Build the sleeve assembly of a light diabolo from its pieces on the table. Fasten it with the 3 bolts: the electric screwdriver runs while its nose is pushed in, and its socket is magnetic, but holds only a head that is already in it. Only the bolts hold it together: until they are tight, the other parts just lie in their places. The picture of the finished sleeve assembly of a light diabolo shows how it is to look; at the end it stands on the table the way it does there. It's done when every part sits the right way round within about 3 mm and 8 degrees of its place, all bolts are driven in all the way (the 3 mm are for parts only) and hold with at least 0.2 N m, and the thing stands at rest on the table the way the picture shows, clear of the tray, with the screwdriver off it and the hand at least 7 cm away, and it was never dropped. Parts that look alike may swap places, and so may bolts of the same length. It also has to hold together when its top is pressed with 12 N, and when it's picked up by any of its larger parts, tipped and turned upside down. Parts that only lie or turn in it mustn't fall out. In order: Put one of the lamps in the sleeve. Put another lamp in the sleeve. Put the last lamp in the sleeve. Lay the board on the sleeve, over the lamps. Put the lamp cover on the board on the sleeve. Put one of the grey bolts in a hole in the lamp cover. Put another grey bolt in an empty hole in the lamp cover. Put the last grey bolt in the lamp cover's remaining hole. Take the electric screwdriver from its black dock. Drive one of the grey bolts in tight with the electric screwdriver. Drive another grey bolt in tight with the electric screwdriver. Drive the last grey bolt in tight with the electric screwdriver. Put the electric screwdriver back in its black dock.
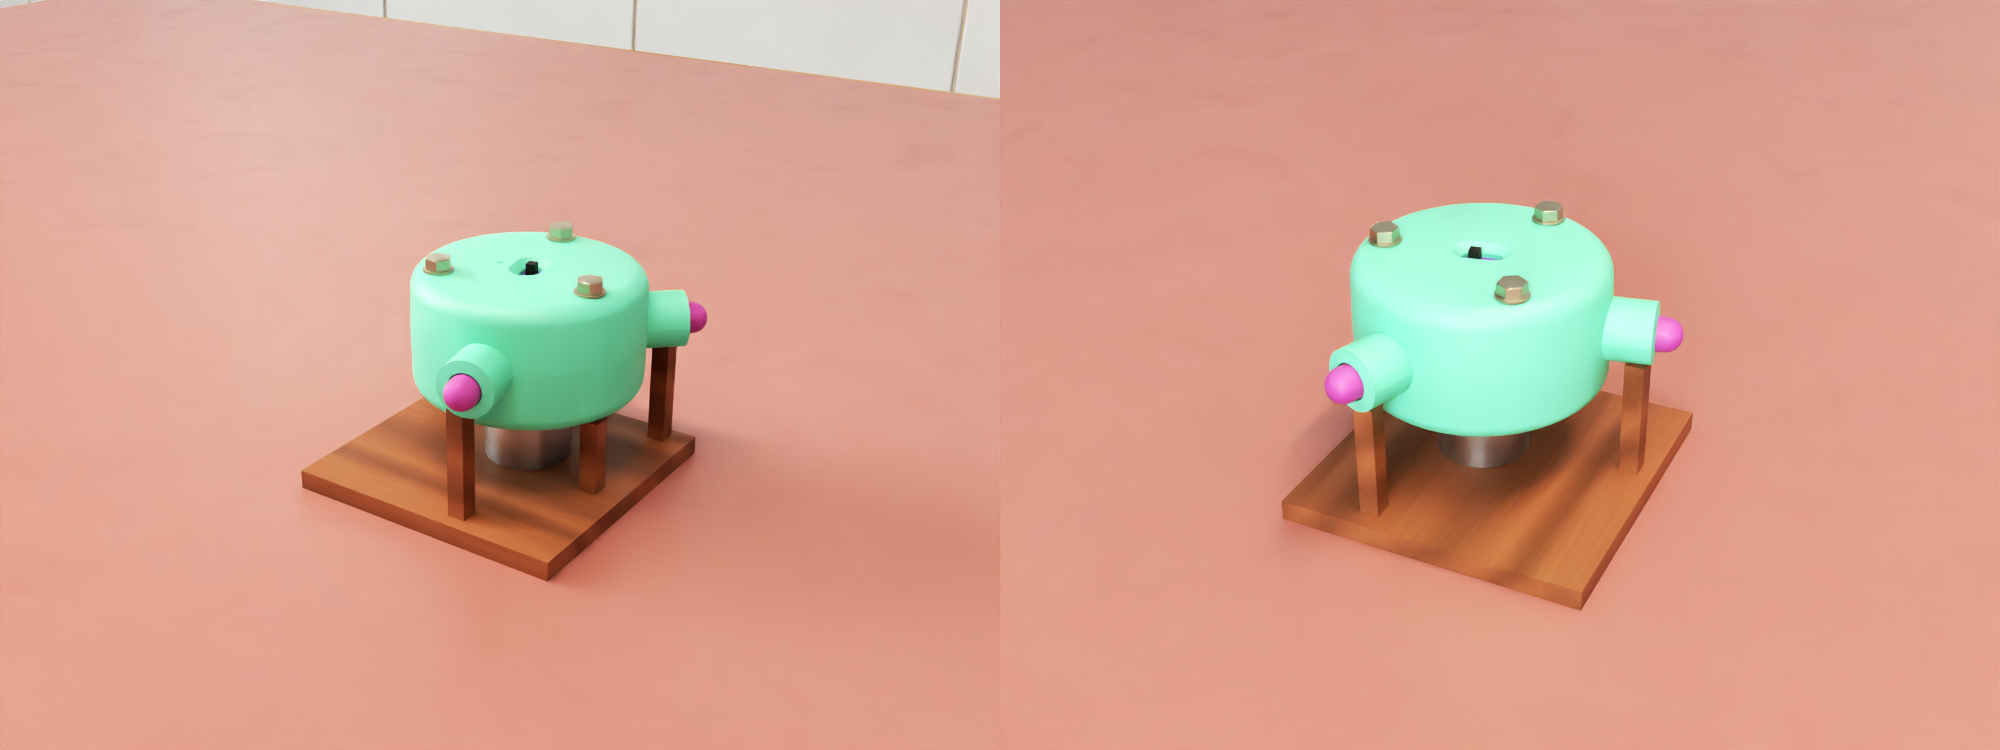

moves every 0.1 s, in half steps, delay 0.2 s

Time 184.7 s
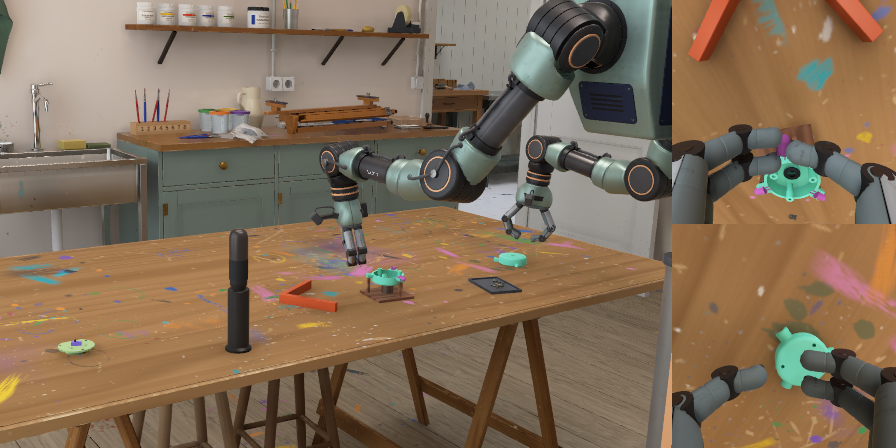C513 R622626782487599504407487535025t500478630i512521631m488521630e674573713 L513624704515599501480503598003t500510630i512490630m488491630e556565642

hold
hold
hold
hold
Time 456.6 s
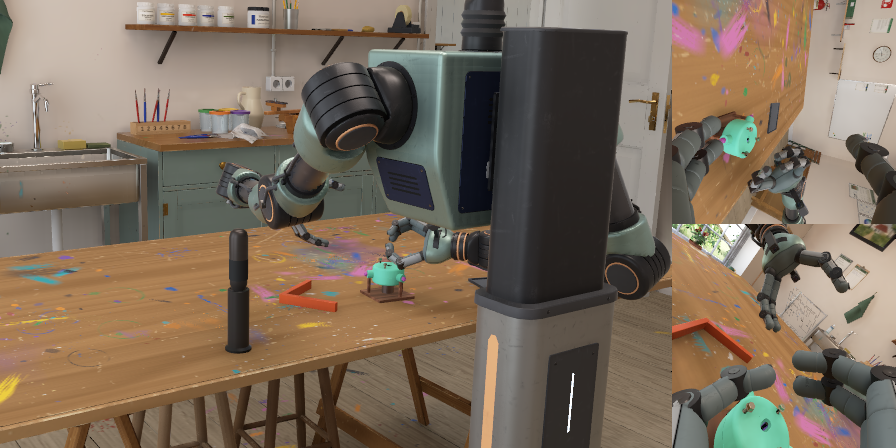C513 R528609702406503535523430568012t500485630i512514631m488514631e635599622 L496598713582535546529406520110t500564646i512437647m488437647e481571614

R501444498e491434497 L501442496e501432498
R501458498e487444495 L502458494e499442497
R499472497e487458495 L500474494e499456497
hold
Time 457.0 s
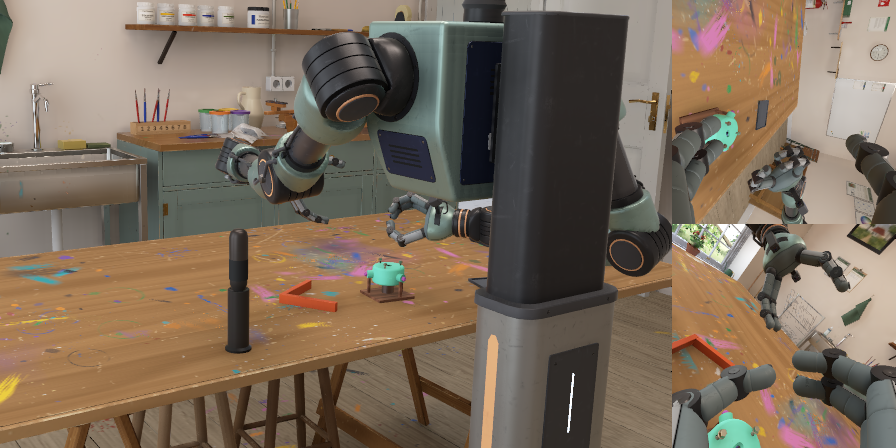C513 R529597702406503535523430568012t500485630i512514631m488514631e636588622 L496585714582535545529406520110t500564646i512437647m488437647e481560614

hold
R501500498
hold
hold
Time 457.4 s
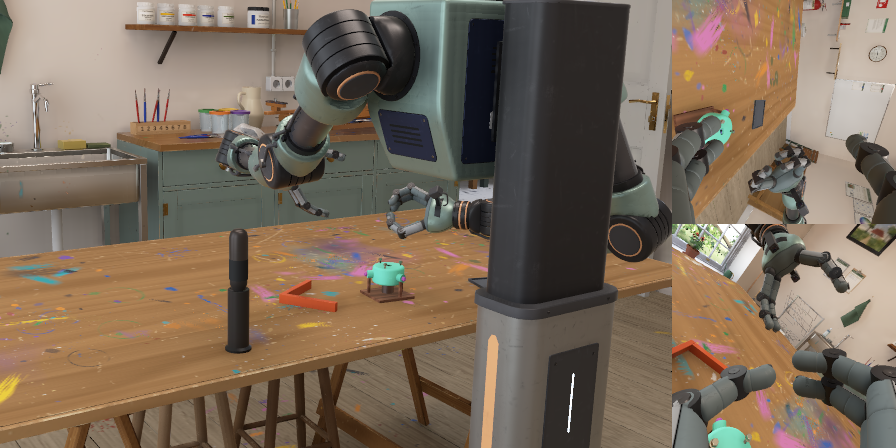C513 R528594702406503535523430568012t500485630i512514631m488514631e634583622 L496583713582535546529406520110t500564646i512437647m488437647e481555614

hold
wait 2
B500499500
B498494500
B494485500
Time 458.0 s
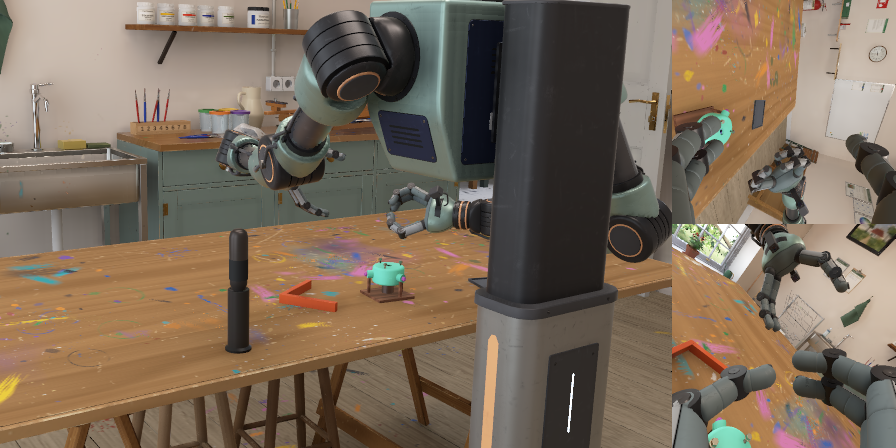C513 R528594702406503535523430568012t500485630i512514631m488514631e635583622 L496582713582535546529406520110t500564646i512437647m488437647e481555614

B490474500
B487464500
R510498502499500502500 B484455501
B480446501
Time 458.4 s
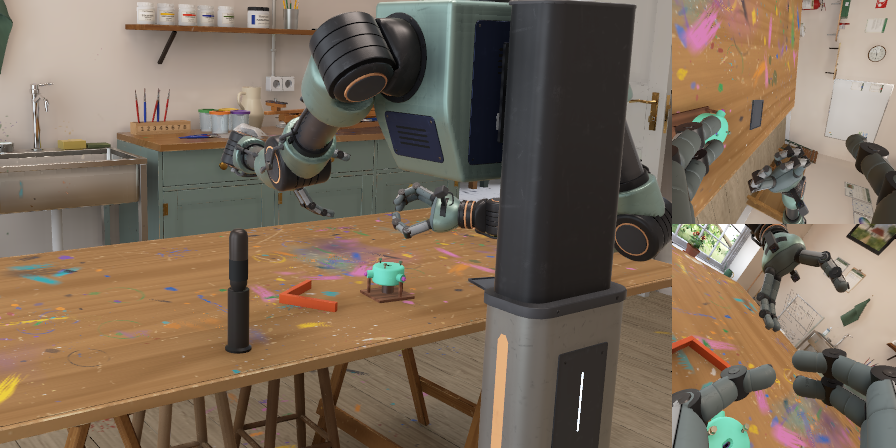C513 R533594703406503535523430568012t500485630i512514631m488514631e640583623 L501582714582535546529406519110t500564646i512437647m488437647e487555615

B478441501
B477436500
B476435500
B476434500
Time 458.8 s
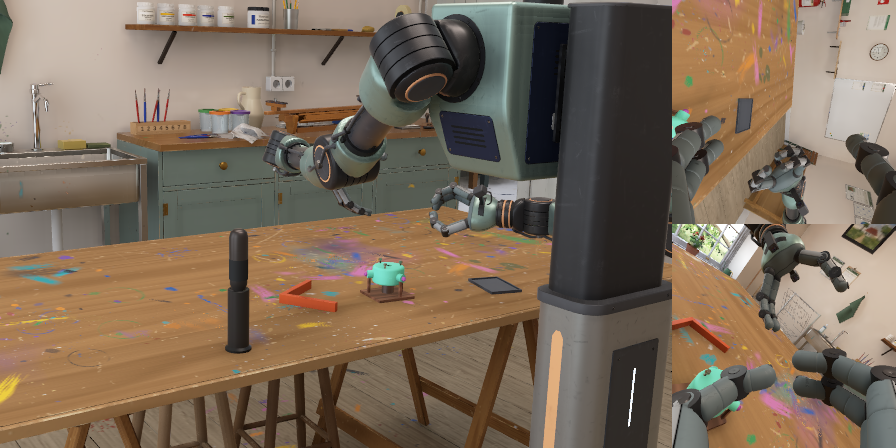C513 R555594710406503534523431568012t500485630i512514631m488514631e662583629 L523582720582535546529406520110t500564646i512437647m488437647e508555621

B476436501
B478440501
B479443501
B482449500
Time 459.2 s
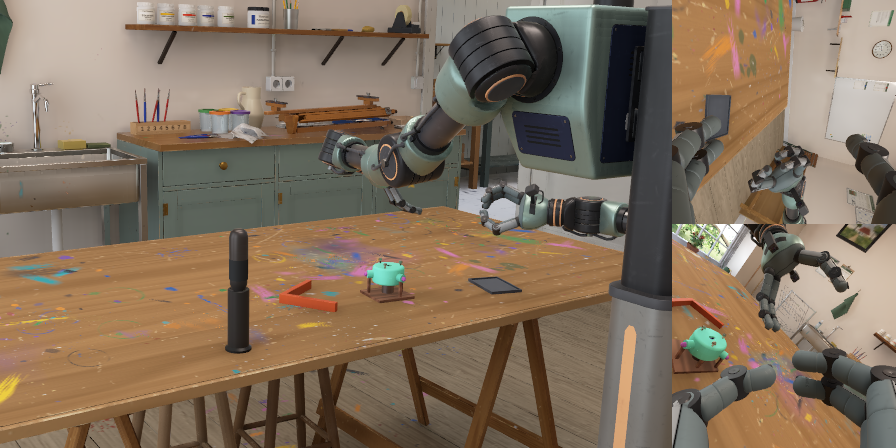C513 R584594717406503534523431568012t500485630i512514631m488514631e690583637 L552582728581535546529406520110t500564646i512437647m488437647e536555628

B485458500
B488466500
B491477501
B495488500
